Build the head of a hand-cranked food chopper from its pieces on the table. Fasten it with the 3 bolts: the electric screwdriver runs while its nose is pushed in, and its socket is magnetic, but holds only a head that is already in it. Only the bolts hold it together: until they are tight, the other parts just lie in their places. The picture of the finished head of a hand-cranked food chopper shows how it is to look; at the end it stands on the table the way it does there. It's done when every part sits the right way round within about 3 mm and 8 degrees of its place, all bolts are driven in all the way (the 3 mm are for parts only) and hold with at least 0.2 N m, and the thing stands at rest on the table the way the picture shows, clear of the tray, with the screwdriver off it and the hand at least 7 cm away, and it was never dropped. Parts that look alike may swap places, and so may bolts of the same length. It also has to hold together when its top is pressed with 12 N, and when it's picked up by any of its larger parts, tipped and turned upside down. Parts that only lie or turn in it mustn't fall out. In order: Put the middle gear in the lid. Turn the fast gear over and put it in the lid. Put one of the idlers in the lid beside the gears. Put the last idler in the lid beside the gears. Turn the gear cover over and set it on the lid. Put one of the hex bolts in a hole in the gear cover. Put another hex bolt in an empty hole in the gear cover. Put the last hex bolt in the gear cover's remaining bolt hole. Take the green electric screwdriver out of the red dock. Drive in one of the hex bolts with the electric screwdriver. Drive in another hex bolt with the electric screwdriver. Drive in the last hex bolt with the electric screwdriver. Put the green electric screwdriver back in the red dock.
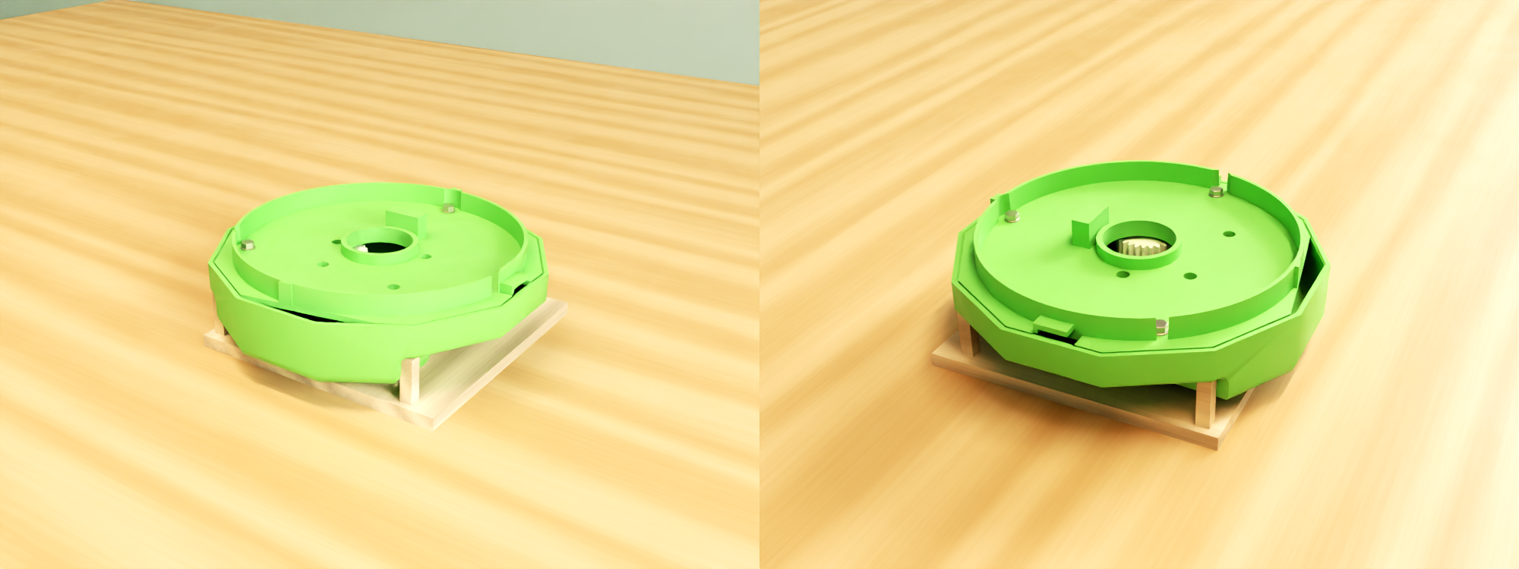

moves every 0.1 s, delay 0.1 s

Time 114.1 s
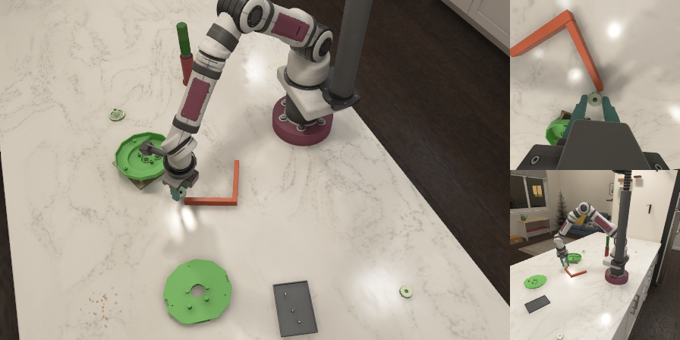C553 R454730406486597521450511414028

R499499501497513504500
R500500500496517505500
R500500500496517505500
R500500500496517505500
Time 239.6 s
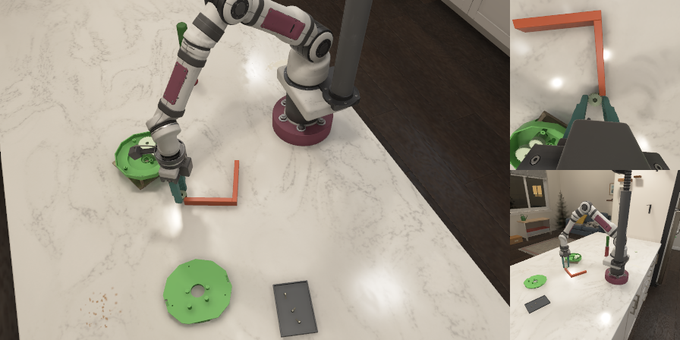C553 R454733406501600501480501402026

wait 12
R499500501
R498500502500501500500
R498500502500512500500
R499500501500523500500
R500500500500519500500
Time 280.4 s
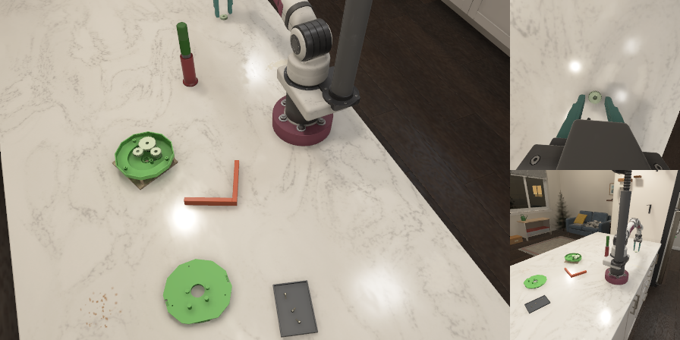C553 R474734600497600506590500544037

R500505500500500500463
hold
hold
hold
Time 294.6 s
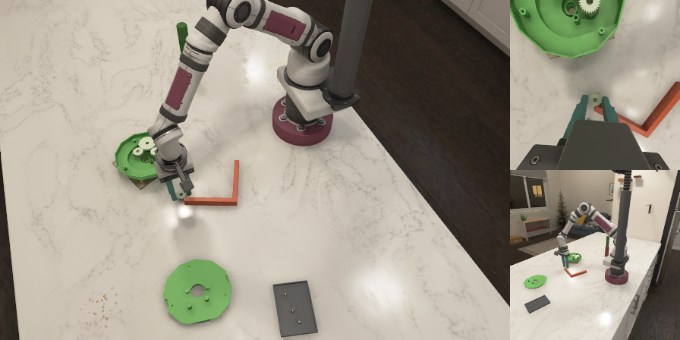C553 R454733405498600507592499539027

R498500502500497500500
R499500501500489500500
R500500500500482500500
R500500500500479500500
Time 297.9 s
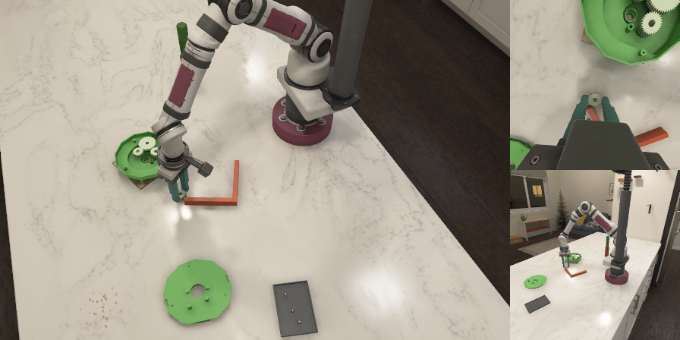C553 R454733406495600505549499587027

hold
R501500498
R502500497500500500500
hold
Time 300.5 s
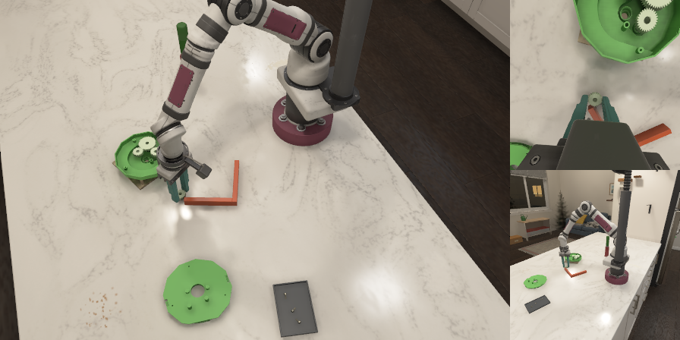C553 R454733406495600505559499581027

R500500500500518499500
R500500500500518499500
R500500500500518500500
R500500500500518500500
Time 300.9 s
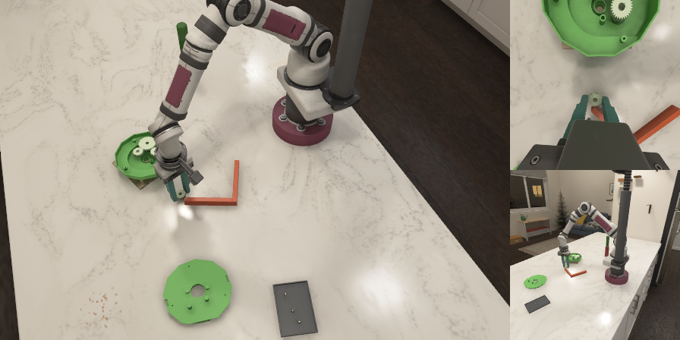C553 R453733406498600506579498561027

R500500500500518500500
R500500500500518500500
R500500500500518500500
R500500500501518500500
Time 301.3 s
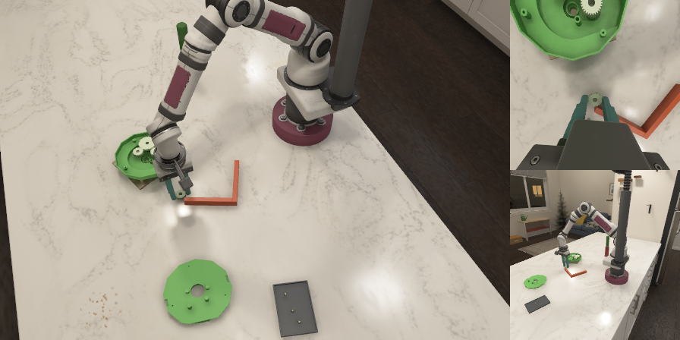C553 R453733406499600506593498537027

R499500500501518501500
R499500500500513501500
R500500500
R501500499
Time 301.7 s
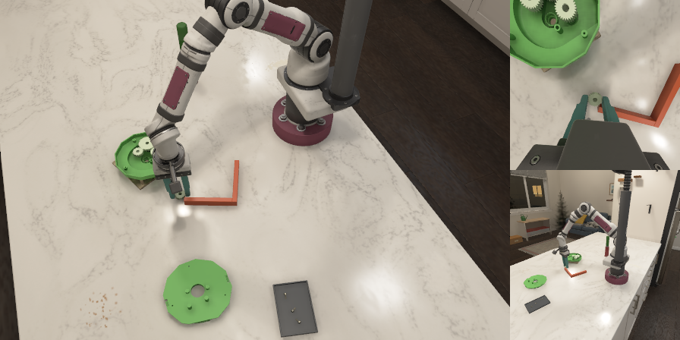C553 R453733406500600507599499516027

R502500498
R502500498
hold
hold
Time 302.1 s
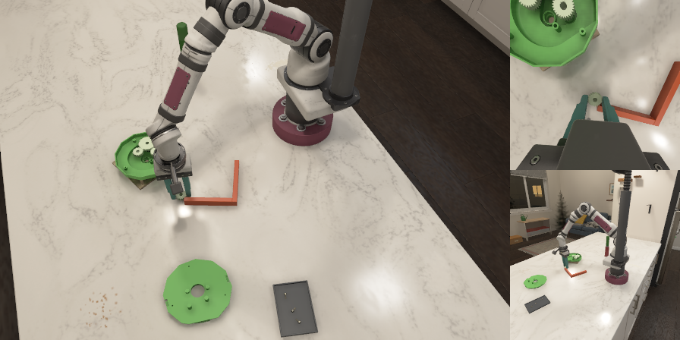C553 R454733405500600507599499516027

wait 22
R499500501
R496499503
R496497505500498500500
R497493505500495500500
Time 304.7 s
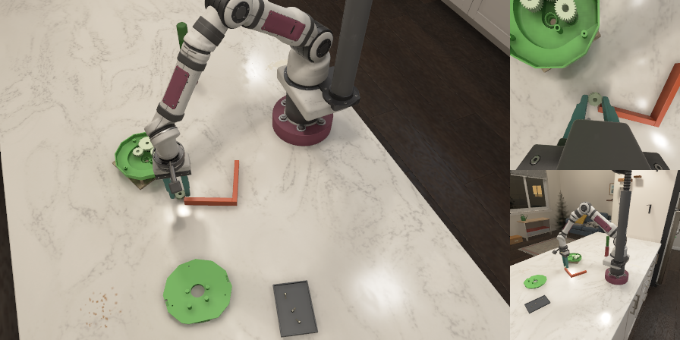C553 R453733406500600507599499516027

R498494504500491500500
R498499503500486499500
R499502503500483500500
R499503503500483500500
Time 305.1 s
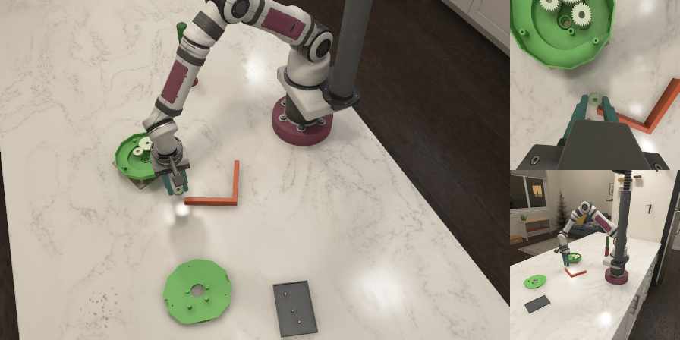C553 R452731408499600506594498533027

R500503503500483500500
R500502503500482500500
R499502504500482500500
R499502504500483500500
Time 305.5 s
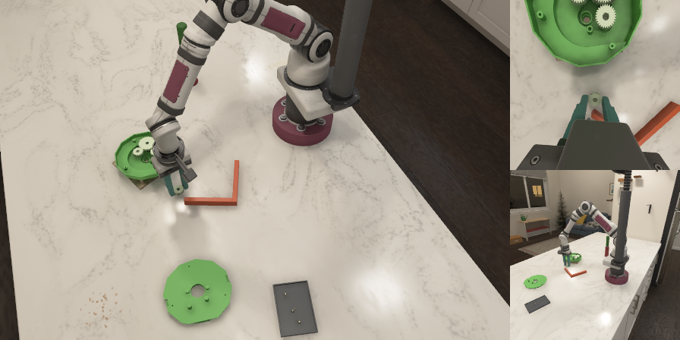C553 R452732409498600506582499557027

R499503503500483500500
R499502503500483500500
R499502503500483500500
R500502503500483500500
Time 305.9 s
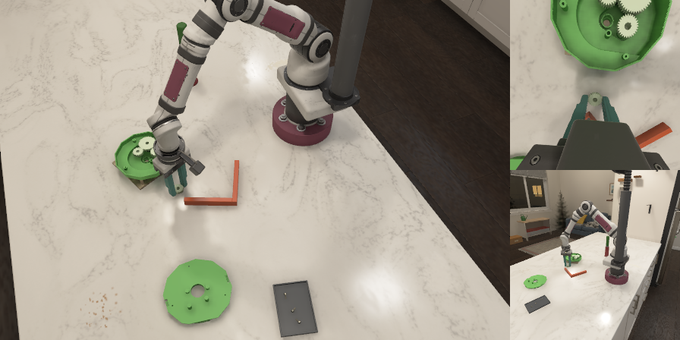C553 R452734411496600505565499576027

R500502503501483500500
R499502503501483501500
R499502503500485501500
R500502502500489500500
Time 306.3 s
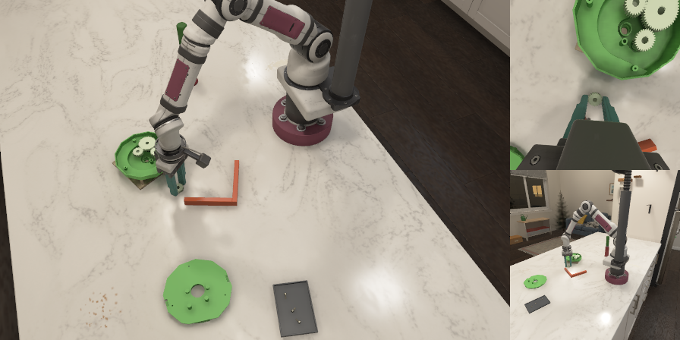C553 R451735412495600504543499590027

R500502501500494500500
R500502500
R500502500
R500502500
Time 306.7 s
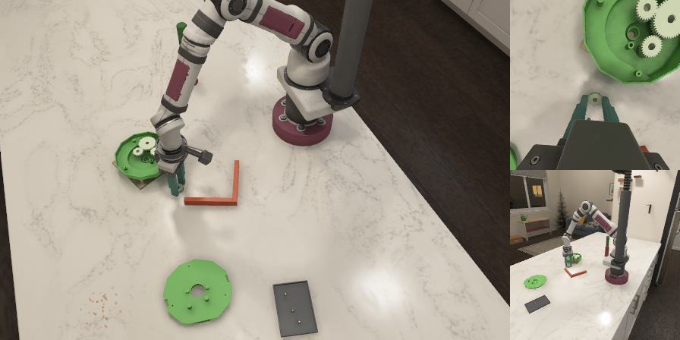C553 R451735412494600503536499593027

hold
R500501500500500500515
R500500500500500500510
hold
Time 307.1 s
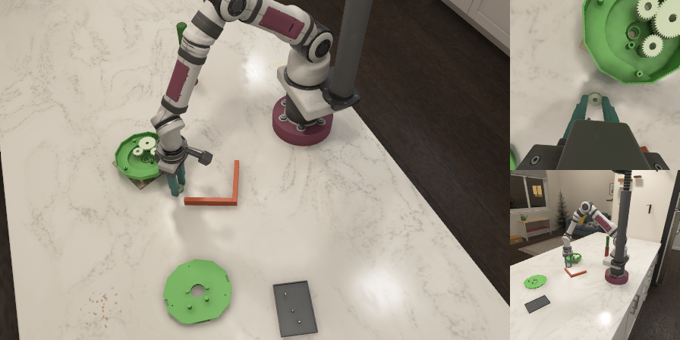C553 R451736412494600503536499593030

hold
hold
R500500500500494499500
R500500500501487499500
R500500500501484499500
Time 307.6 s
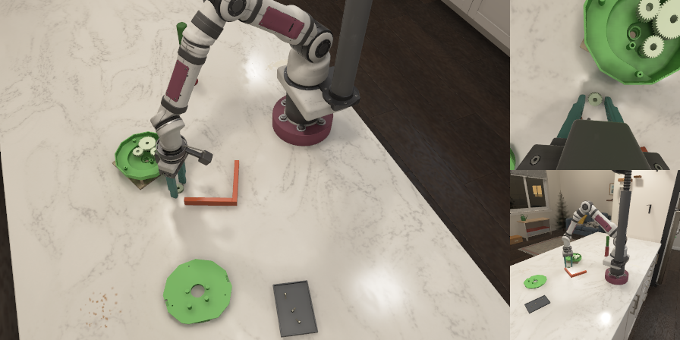C553 R451736412495600503532499595037

R500500500500483499500
R500500500500482499500
R500500500501482499500
R500500501501482498500
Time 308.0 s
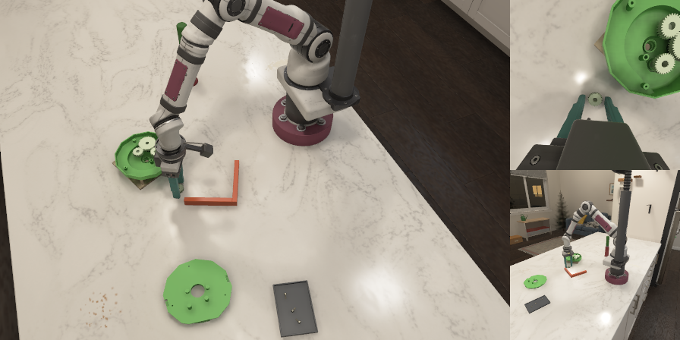C553 R451736412495600503507498600037

R500500501500482498500
R500500500500483499500
R500499499500483499500
R500499500500482499500
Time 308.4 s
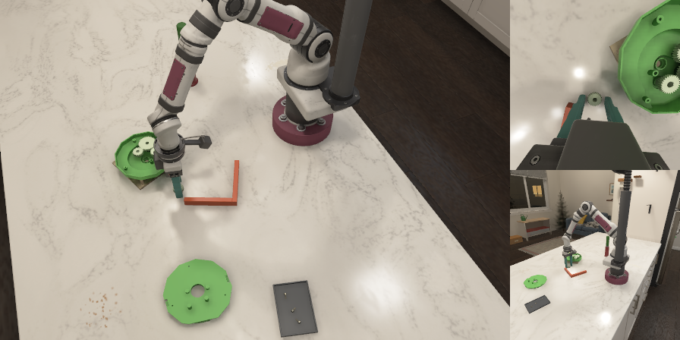C553 R451736413497600502480497598037

R499500500500483499500
R500500500500483499500
R500500500500482499500
R500500500500482499500
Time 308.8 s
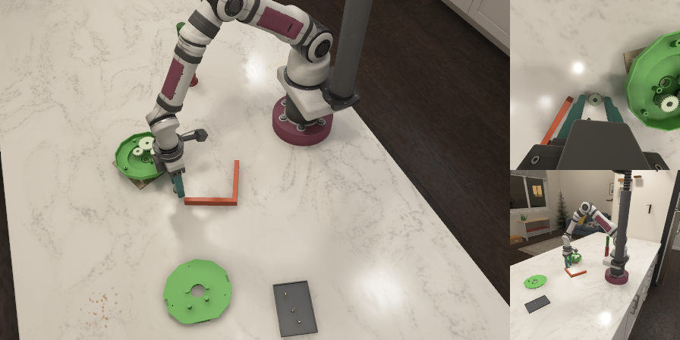C553 R451736412498600501455498589037

R500500500500483499500
R500500500500483499500
R500500500500483499500
R499500500499488500500
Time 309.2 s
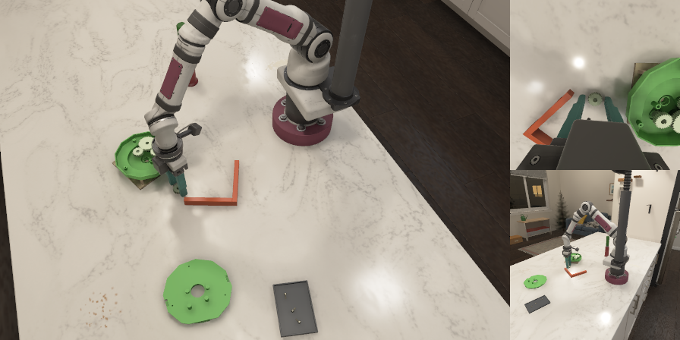C553 R451736413500600501432499574037

hold
R500499500500499500500
hold
R500500500
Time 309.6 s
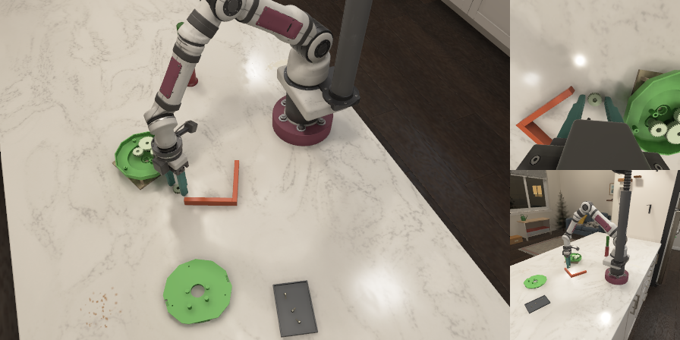C553 R451736413500600500425500566037

hold
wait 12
R499500499
R498501497500500500463
hold
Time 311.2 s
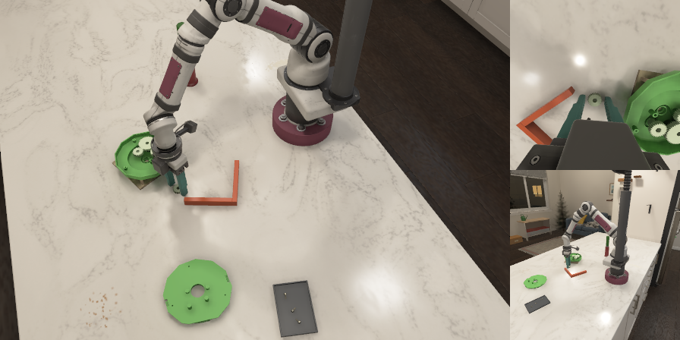C553 R451736412500600500425500566037

R499500499
hold
hold
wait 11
R500494500
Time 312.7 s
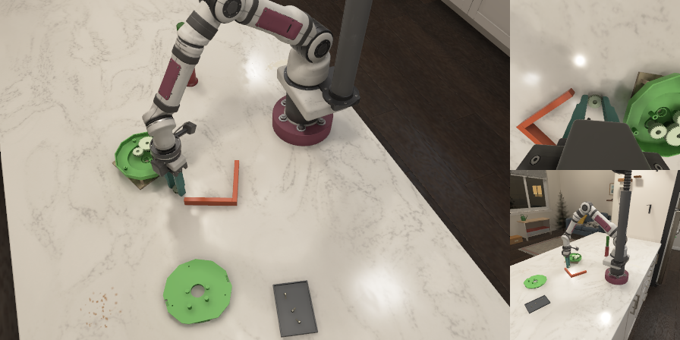C553 R451736412500600500425500566027

R500485500
R500479500500497500500
R499477501500492500500
R497480503500488500500
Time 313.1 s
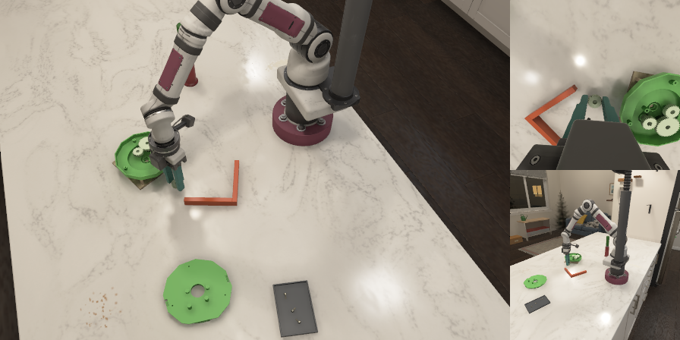C553 R451729412499600500422500563027

R494484505501485500500
R489487510501483500500
R484487516500483500500
R479487520500484500500
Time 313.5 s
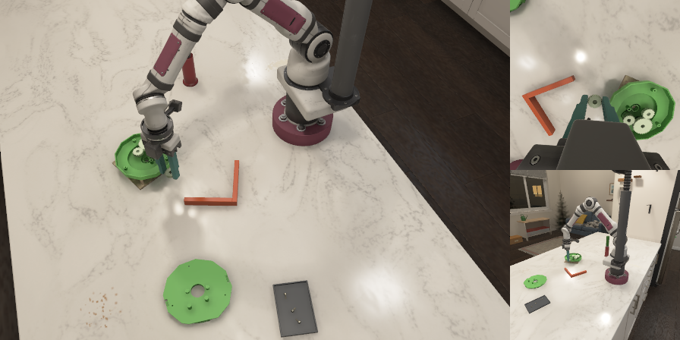C553 R447722415500600500410500543027

R476488523501484500500
R476491523501483500500
R478493521500483501500
R483497517500483501500
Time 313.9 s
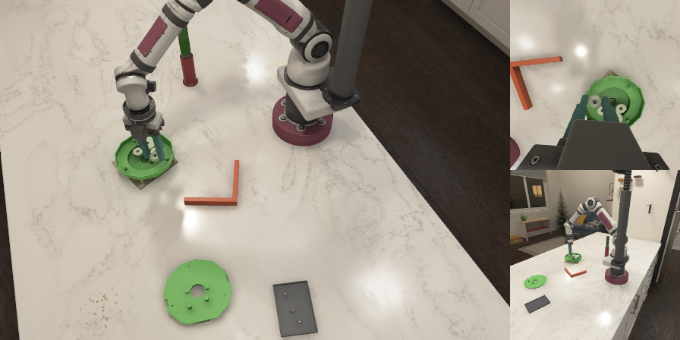C553 R437717425501600500402501519026

R488502512501484501500
R493510506501485501500
R497517502500486500500
R499518501500491500500
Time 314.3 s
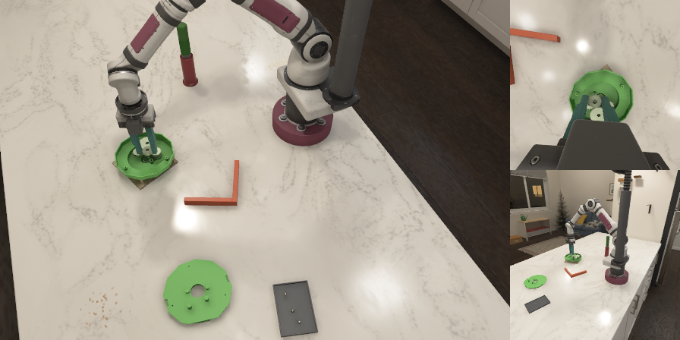C553 R432719430500600500400500495026

R500516500
R500511500
hold
R500500500
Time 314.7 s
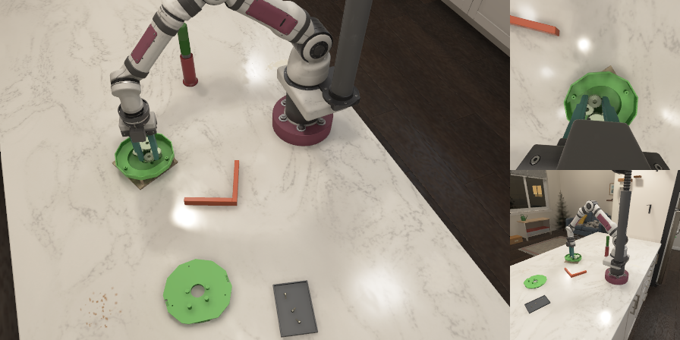C553 R432725430500600500401500490026

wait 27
R500501500
R500503500500499501500
R500505500501499502500
R500505500
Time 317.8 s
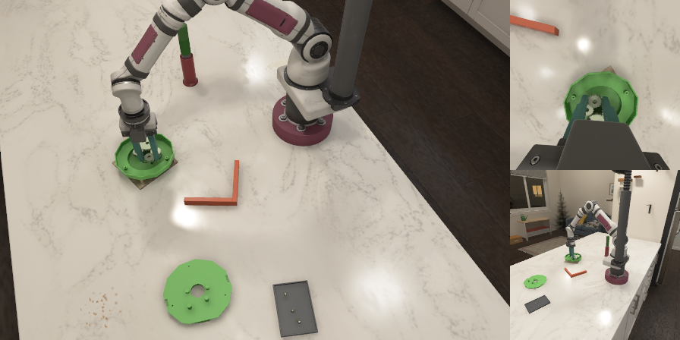C553 R432726430499600500401499489026

R500504500
R500503500
R500502501
R500501501
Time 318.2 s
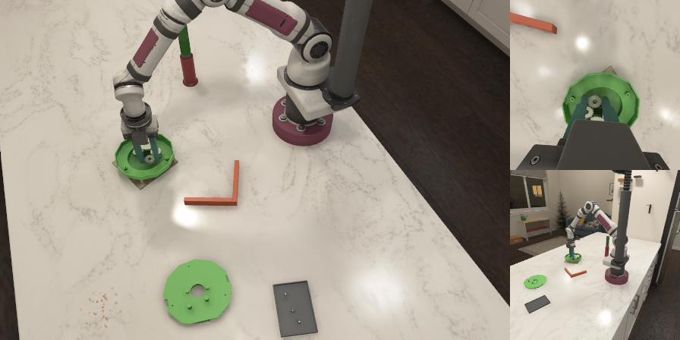C553 R432728430498600501401498489026

R501501502
R501500502
hold
R500500501
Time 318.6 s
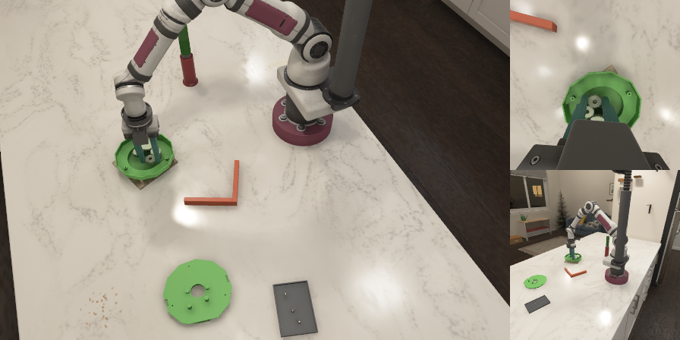C553 R432728430498600501401498489026

hold
hold
hold
hold
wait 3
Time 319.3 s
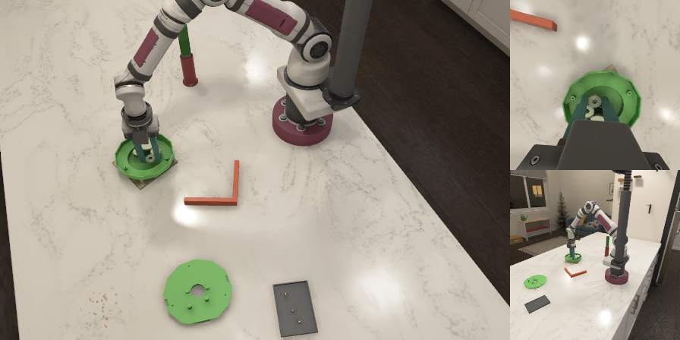C553 R432728431498600501401498489026

hold
R500501500
R500502500
R500502500
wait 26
R500501500500500500515
R500500500500500500511
hold
R500500500
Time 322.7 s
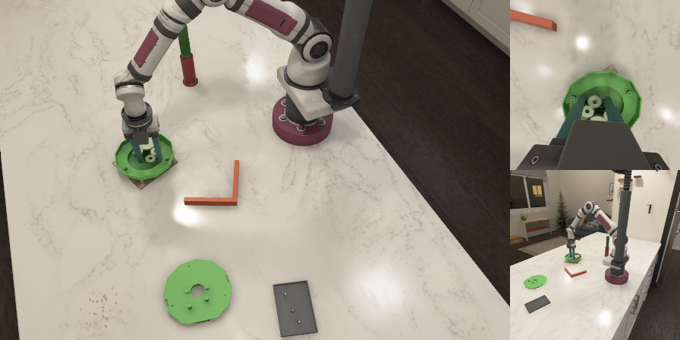C553 R432728431498600501401498489041

hold
R500495500
R500490500
R500488500
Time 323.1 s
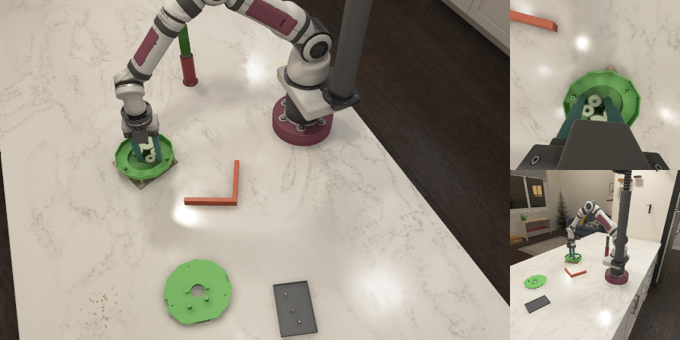C553 R432727431498600501401498489037

R500488500
R500492500
hold
hold
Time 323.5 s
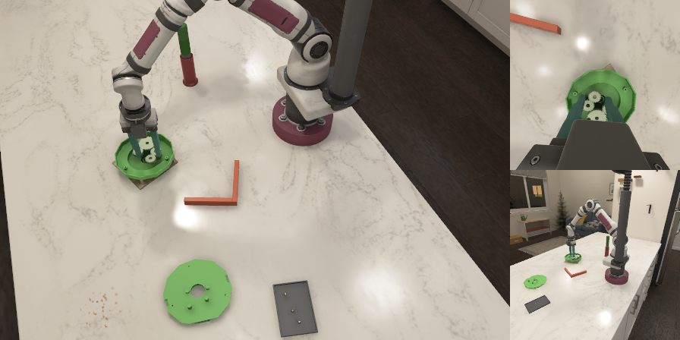C553 R432723431498600501401498489037

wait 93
R500498499
R502493496499502501500
R505489490499504502500
R510493477498509504500
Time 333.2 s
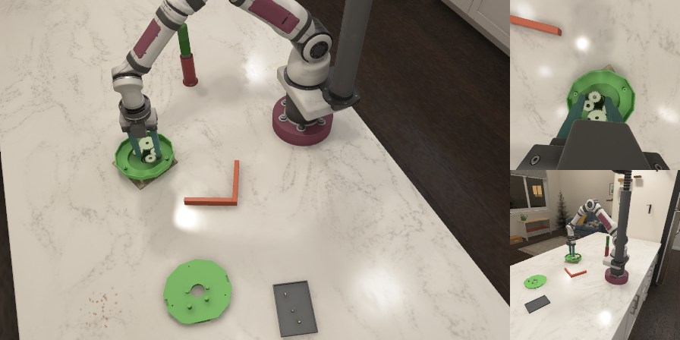C553 R433721430497600500401497490037

R515499465497513506500
R517502460496515507500
R518501459494516507500
R519501458493517507500
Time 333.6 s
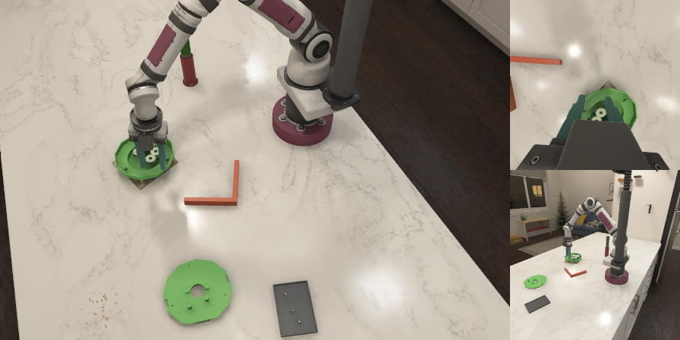C553 R438720417488599498401489508037

R519502458493516507483
R518502458493516506500
R518502458492516506500
R519501458492515506500
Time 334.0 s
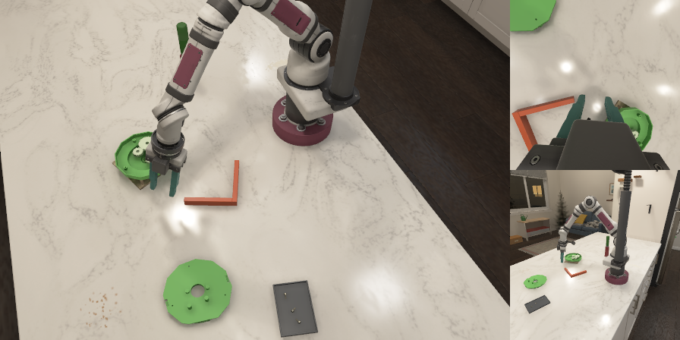C553 R446721398476597494408480533035

R519501458491515505500
R518502458491515505500
R518502458490515505500
R519502458490515505500
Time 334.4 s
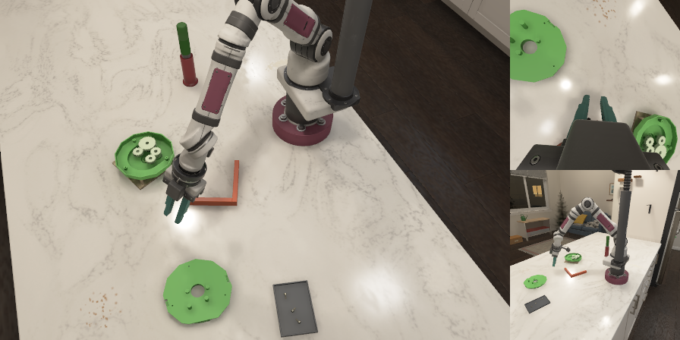C553 R454721380466593490421477556020

R519501458490514505500
R518501458489514506500
R518501458488514505500
R518501458488514505500
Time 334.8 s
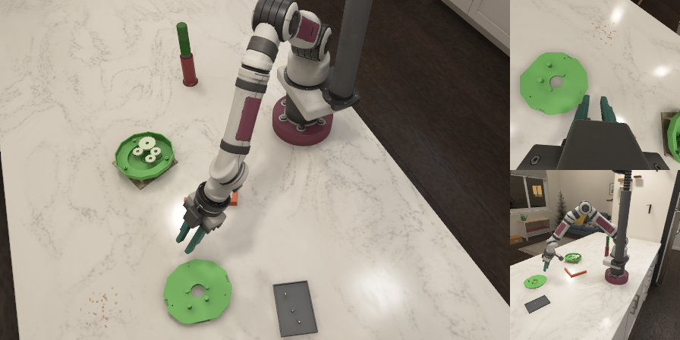C553 R462722362455588485437480575020

R518501458488513505500
R517501459488512504500
R516502464489511504500
R510508477492507503500
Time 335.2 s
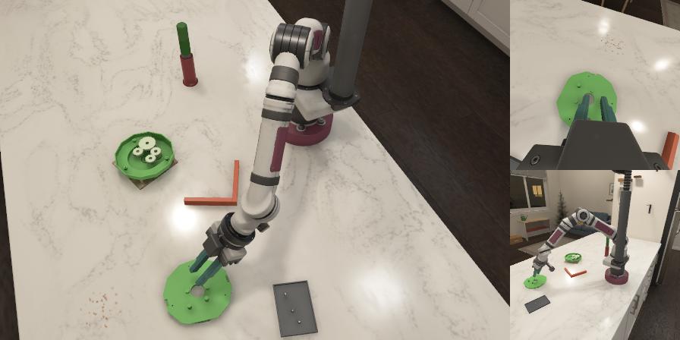C553 R469722344445582481456491589020

R504512489
R501509496498500500500
hold
hold
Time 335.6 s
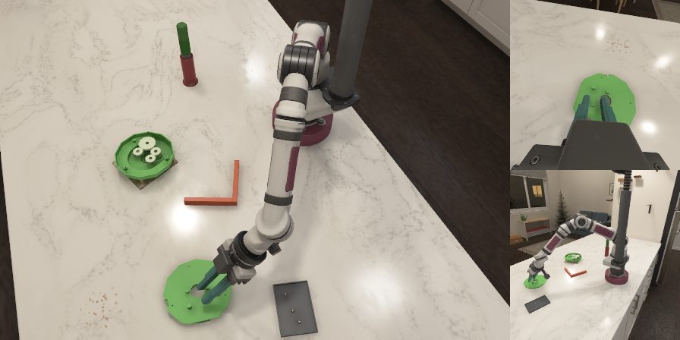C553 R472726337442579479462496592020

hold
hold
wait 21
R500502500
R500507499
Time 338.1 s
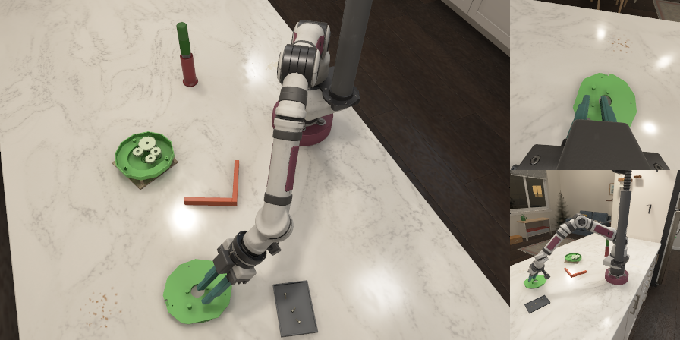C553 R472726337442579479462496592020

R501510499
R501510499
R500508500
R500507500499500500500
